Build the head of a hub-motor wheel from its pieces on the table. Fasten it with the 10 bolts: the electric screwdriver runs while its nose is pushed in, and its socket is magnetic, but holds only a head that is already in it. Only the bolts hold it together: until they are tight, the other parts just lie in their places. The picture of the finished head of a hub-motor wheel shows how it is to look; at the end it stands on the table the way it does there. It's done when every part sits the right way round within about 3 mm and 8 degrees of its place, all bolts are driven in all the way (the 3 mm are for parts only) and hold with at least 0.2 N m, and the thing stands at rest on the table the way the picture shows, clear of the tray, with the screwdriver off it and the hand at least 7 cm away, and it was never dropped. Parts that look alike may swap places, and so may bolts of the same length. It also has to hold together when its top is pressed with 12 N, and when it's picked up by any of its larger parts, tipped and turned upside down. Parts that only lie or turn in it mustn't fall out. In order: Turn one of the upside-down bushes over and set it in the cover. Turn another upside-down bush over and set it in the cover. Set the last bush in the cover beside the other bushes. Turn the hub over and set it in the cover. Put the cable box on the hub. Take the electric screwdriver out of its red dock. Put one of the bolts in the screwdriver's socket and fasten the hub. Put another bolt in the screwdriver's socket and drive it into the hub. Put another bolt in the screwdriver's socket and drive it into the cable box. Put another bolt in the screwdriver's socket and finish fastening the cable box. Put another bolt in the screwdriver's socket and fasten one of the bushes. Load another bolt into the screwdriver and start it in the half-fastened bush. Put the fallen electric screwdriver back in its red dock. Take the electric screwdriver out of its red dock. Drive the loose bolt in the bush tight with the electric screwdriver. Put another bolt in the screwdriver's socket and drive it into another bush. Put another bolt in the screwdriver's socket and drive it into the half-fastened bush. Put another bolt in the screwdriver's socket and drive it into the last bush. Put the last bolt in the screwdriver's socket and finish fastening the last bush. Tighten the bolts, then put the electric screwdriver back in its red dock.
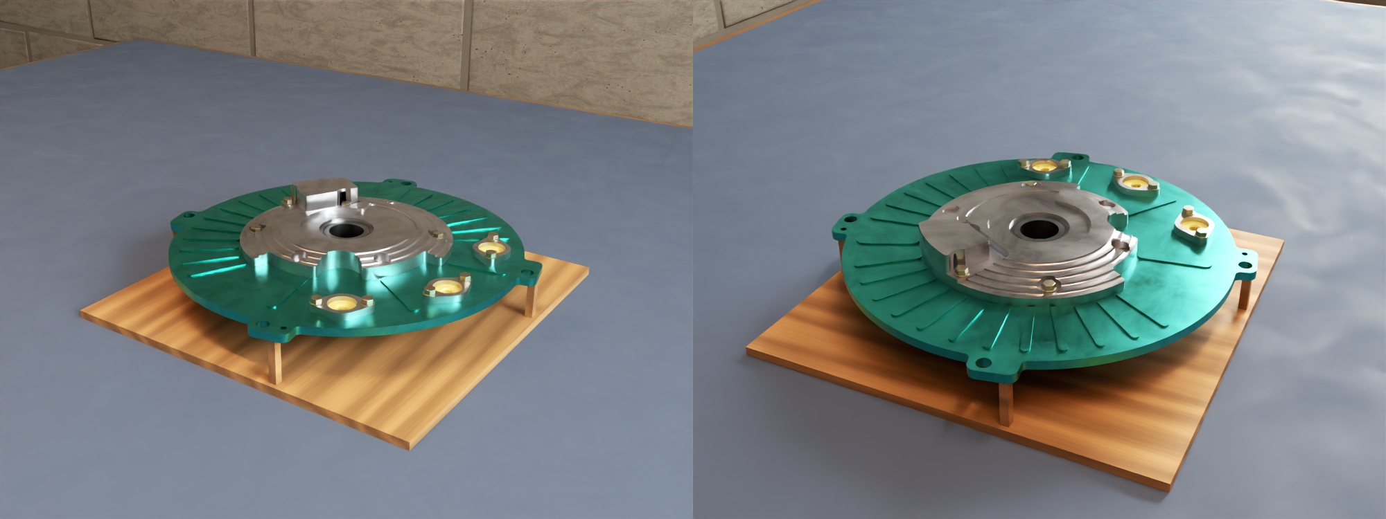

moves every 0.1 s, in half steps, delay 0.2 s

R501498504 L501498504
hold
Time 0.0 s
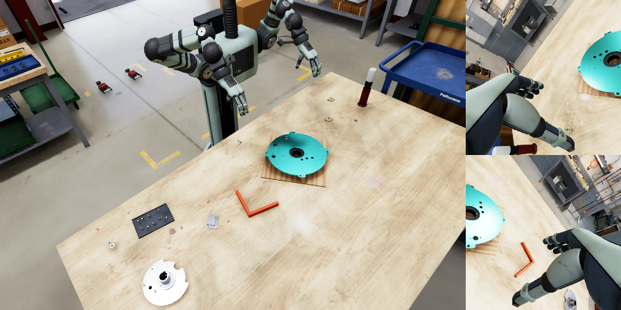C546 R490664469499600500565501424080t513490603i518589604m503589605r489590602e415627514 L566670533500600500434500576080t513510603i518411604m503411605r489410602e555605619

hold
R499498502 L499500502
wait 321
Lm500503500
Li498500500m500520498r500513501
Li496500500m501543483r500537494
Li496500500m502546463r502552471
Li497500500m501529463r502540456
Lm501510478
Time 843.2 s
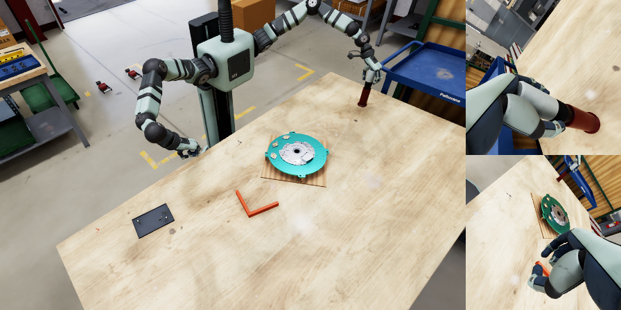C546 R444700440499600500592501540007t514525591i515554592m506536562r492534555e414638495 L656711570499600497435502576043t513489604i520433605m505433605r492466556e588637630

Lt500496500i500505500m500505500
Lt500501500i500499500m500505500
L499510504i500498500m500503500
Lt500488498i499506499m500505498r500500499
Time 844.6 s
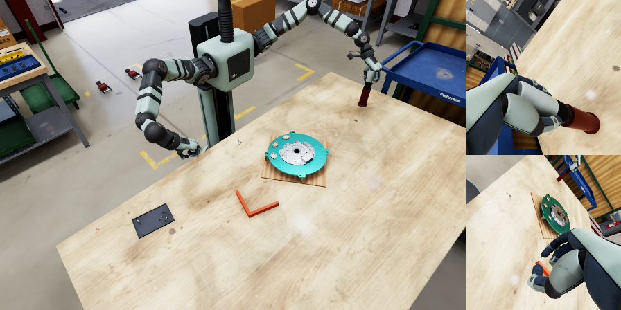C546 R444700440499600500592501540007t514525591i515554592m506536562r492534555e415638495 L656711570499600496435502576027t513481604i520441605m505441605r492466550e588637630

L498486506t503471489
L496468505r500499499
L497446503r500499499
L498432499
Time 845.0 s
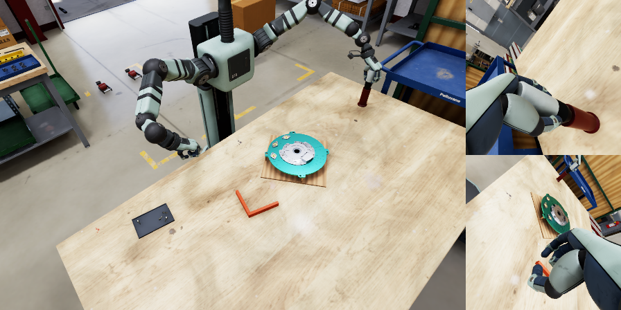C546 R444700440499600500592501540007t514525591i515554592m506536562r492534555e414637495 L656710570498600497435501576027t513481604i520441605m505441605r492465548e586634627

L498426499
L499426504497500501500
L501428504
L501430503
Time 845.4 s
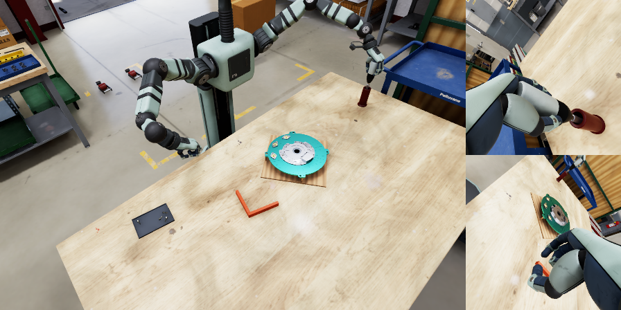C546 R444700440499600500592501540007t514525591i515554592m506536562r492534555e414637495 L656698570499600497435501576027t513481604i520441605m504441605r492464547e583630627

L500434500497500501500
L498442499
L500458500
L499474502
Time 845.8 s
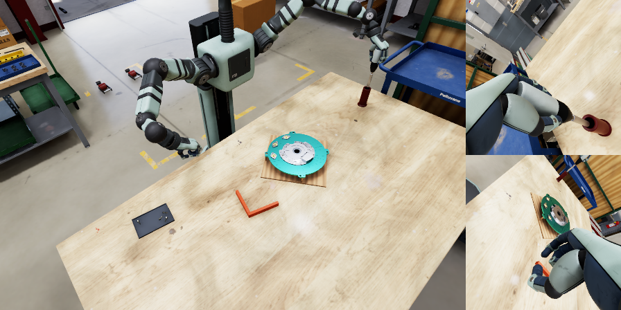C546 R444700440499600500592501540007t514525591i515554592m506536562r492534555e414637495 L657683570497600495435502576027t513481604i520441605m504441605r492464547e580626627

L499488502
hold
hold
hold
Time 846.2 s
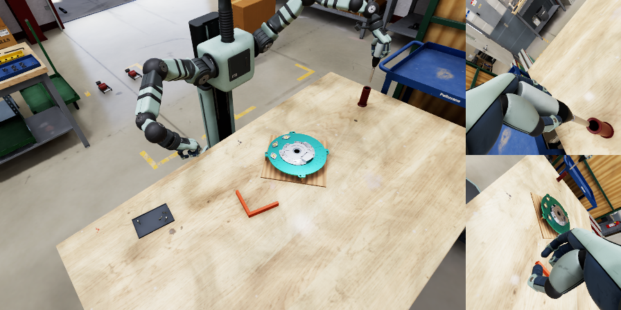C546 R444700440499600500592501540007t514525591i515554592m506536562r492534555e414637495 L657677570497600495435502576027t513481604i520441605m504441605r492464547e579625626

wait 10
Lt502472490
hold
hold
hold
hold
hold
